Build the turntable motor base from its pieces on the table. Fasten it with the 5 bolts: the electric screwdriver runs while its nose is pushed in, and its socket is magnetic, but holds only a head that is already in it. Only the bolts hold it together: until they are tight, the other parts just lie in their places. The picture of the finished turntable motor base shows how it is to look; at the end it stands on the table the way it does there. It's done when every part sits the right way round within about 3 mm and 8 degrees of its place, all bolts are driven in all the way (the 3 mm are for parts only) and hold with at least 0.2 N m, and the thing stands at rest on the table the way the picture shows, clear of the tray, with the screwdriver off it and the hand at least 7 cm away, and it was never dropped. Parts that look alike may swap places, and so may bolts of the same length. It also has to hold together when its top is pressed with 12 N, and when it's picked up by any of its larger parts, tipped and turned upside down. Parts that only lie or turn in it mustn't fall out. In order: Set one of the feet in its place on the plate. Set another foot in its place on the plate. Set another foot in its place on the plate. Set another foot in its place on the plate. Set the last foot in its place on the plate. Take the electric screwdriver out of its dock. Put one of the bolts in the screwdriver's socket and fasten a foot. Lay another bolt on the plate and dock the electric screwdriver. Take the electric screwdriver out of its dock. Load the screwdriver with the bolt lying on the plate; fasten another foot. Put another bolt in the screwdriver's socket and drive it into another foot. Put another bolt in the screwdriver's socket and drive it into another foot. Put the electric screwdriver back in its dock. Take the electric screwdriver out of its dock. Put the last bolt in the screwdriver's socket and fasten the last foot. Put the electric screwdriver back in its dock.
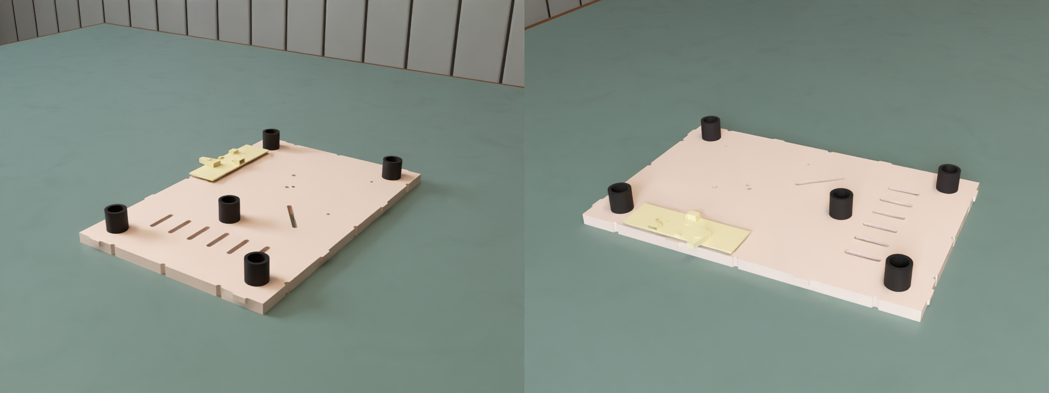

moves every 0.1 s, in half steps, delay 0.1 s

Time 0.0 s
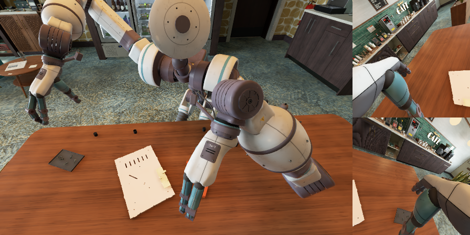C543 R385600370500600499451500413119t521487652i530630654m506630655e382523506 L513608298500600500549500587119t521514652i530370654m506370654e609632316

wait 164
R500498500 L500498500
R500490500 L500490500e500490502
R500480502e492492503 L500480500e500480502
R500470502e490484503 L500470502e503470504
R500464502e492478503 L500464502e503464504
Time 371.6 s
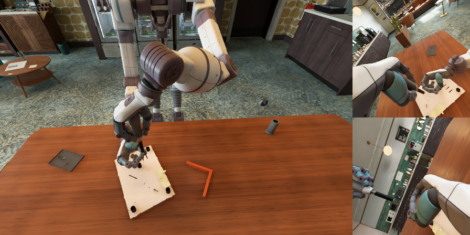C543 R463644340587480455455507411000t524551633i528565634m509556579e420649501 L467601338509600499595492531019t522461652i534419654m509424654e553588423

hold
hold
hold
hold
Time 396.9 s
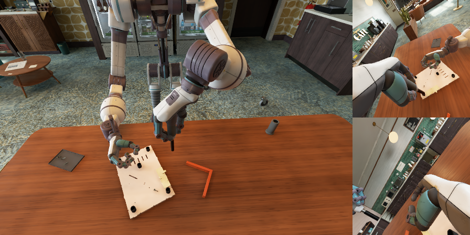C543 R457645343596504471471498404004t524540634i526576635m509554593e389643495 L501601340509600501587492548019t521462652i534420654m509425655e576592434

R506502487501480532500e412450436 L604498509500484500500
R508502489501478532500 L602498509502484500500
R508498487501478534500 L598496506502484500500
R510502486503478534500 L582498506502488500500
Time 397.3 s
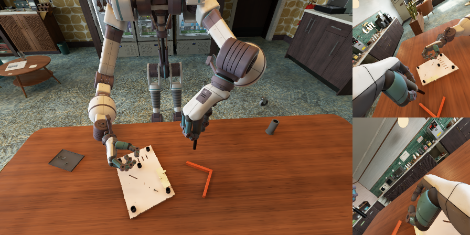C543 R458646341596522483484494401004t524540634i526576635m509554593e377635486 L519601342508600502582492556019t521462652i534420654m509425654e585593440

R510502484503480532500 L563498505500490500500
R512500484503480532500 L543498504m500509497
R512502488503482534500 L527498502500496498500
R512500486501484536500
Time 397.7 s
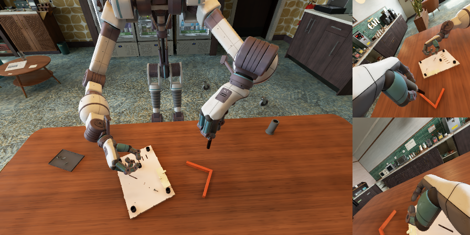C543 R461648339590544497499494400004t524540634i526576635m509554593e368626474 L531601342508600502579492561019t521462652i534420654m509425655e593592445

R514502486503486536500 L502496500m500509496
R516504486504490538500
R518506485504494538500
R518504485504498538500
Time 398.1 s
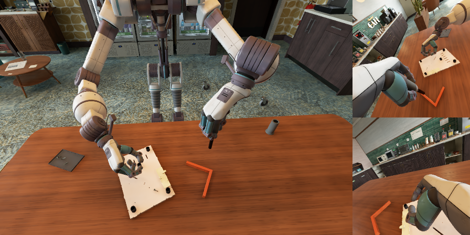C543 R463650336576565505509498400004t524540634i526576635m509554593e366618463 L532601342509600502578491562019t521462652i533420654m509425655e594592446

R518506487505502538500
R518506487504506538500
R518508487504510538500 L500498500
R520508487504514538500
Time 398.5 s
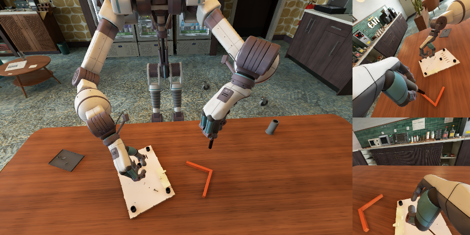C543 R466652334558581506507503400004t524540634i526576635m509554593e369614454 L532601342509600502578491562019t521462652i533420654m509425655e594592446

R518508487503518536500
R521510489501518534500
R519510489501520534500
R521512491501520532500
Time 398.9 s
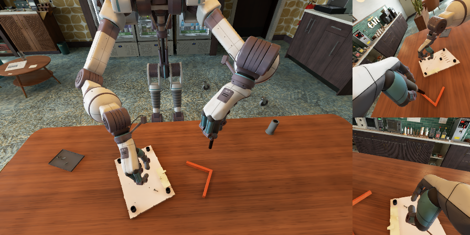C543 R469654331538593503493506400004t524540634i526576635m509554593e377613447 L532601342509600502578491562019t521462652i533420654m509425655e594592446

R521510489501522532500
R519512489501522532500
R521512489501522534500
R519516489503520532500e565486460
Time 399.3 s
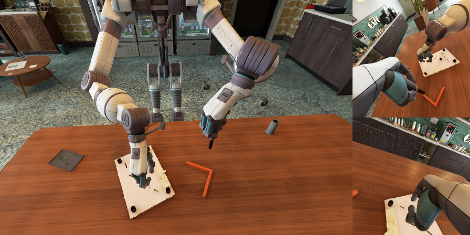C543 R471657328517599500477504403004t524540634i526576635m509554593e388613441 L532601342509600502578491562019t521462652i533420654m509425655e594592446

R519522491502516528500
R511538494501510518500
R506550499501506510500
R500542502
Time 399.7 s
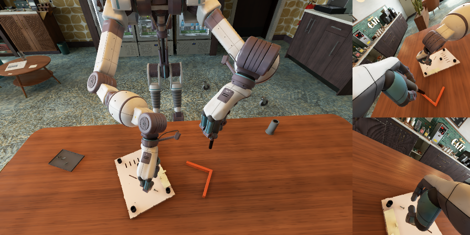C543 R473663326501600500467501406004t524540634i526576635m509554593e399611435 L533601342509600502578491562019t521462652i533420654m509425655e594592446

R500524502
hold
R500504502
hold
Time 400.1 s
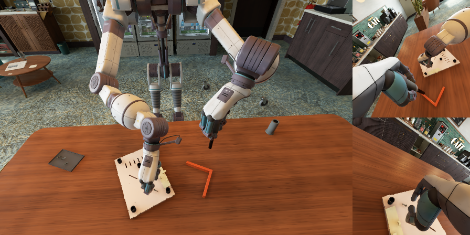C543 R473668327500600501466501406004t524540634i526576635m509554593e402613436 L532601342509600502578491562019t521462652i533420654m509425655e594592446

hold
hold
hold
R500500500
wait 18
R500502498
R503514493498500500500
R508526487
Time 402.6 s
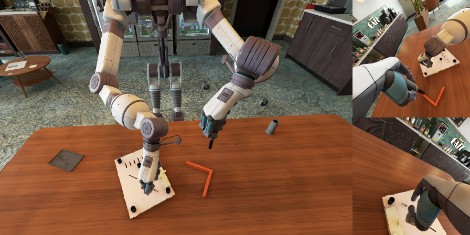C543 R473668326500600501466501406004t524540634i526576635m509554593e402613436 L532601342509600502578491562019t521462652i533420654m509425655e594592446

R510536484
R510538482
R506536489
R503528495e508500499
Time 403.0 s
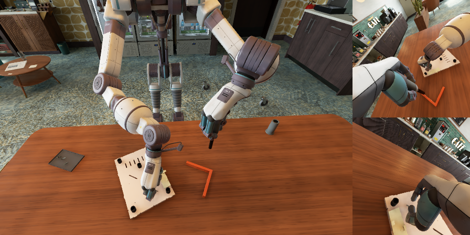C543 R475676323500600500466500406004t524540634i526576635m509554593e407614435 L532601342509600502578491562019t521462652i533420654m509425655e594592446

R498522498
R498516498
R500510500
hold
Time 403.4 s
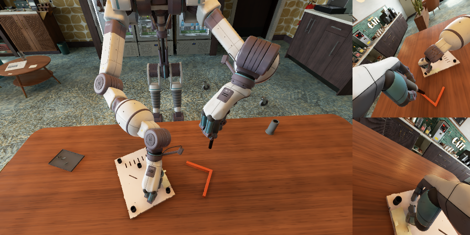C543 R475680323500600500466500406004t524540634i526576635m509554593e408614435 L532601342509600502578491562019t521462652i533420654m509425655e594592446

Lt504470489
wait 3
R500500500
R500504502
R500506502
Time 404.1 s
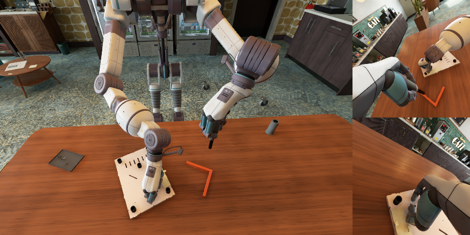C543 R475680323500600500466500406004t524540634i526576635m509554593e408614435 L532601342509600502578491562019t521462652i533420654m509425655e594592446

R500506502
hold
Ri500500501
Rt500503500i500498501
Rt500502499i500499500
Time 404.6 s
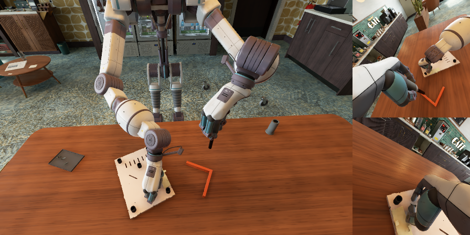C543 R475680323500600500466500406004t524541633i526576635m509554593e408614436 L532601342509600502578491562019t521462652i533420654m509425655e594592446

R500504500t500504498i500498499m500500498
R500502502500500500500t500505498i500496499m500499496
R500496502
R500500500t500503499i500497499m500500496
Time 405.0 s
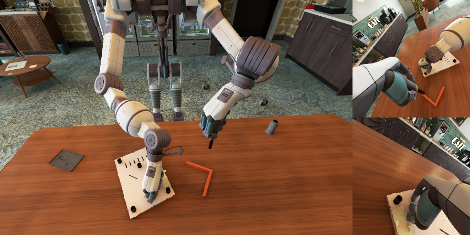C543 R475680323500600499466500406000t524546632i527573634m509553590e408614436 L532601342509600502578491562019t521462652i533420654m509425655e594592446

Rt500503499i500498499m500500496
R500500502i500498500m500500496
Rt500502500i500498500m500500496 L500500500
Rt500502500i500498500m500500496
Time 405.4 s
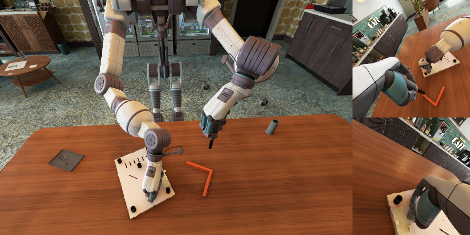C543 R475680323500600500466500406000t524549631i527570633m509553585e408614436 L532601342509600502578491562019t521462652i533420654m509425655e594592446

Rt500502500i500498500m500500496
Ri500498500m500501497
Rt500499501i500501501m500501497
Rt500500501i500501501m500501501
